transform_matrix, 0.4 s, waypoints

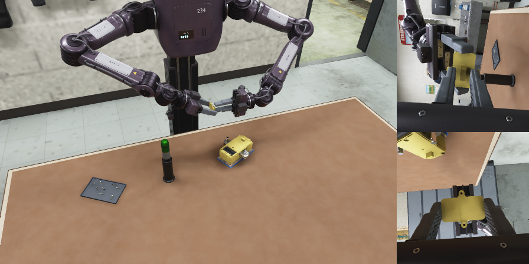R 393 -11 963, -1 87 -50, -100 -1 1, 57. L 392 19 961, 0 -100 0, 0 0 -100, 19. Base. Camera 1380 -376 1736, -72 23 -65, 31 95 -1
right matrix: -0.001 -1.000 -0.014 0.393 -0.499 -0.012 0.867 -0.011 -0.867 0.008 -0.499 0.963; gripper: 0.057
left matrix: -1.000 -0.003 -0.003 0.392 0.003 -0.002 -1.000 0.019 0.003 -1.000 0.002 0.961; gripper: 0.019
base: 0.000 0.000 0.000

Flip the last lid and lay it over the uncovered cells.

right matrix: -0.011 -1.000 -0.012 0.393 -0.506 -0.005 0.862 -0.011 -0.862 0.015 -0.506 0.963; gripper: 0.050
left matrix: -1.000 0.002 -0.002 0.391 0.002 0.005 -1.000 0.011 -0.002 -1.000 -0.005 0.961; gripper: 0.000
